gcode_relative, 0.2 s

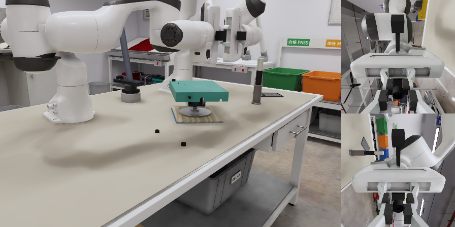R 520 -31 336, -1 100 -1, 0 1 100, 15. L 521 -6 336, 0 -100 0, 0 0 -100, 28. Camera 1067 -962 345, -61 74 -28, 77 64 2

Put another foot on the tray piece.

T1 G91 G1 X0.0 Y0.0 Z0.0 A0.0 B0.0 C0.0 S0.1
T2 G91 G1 X0.0 Y0.0 Z0.0 A0.0 B0.0 C0.0 S0.0
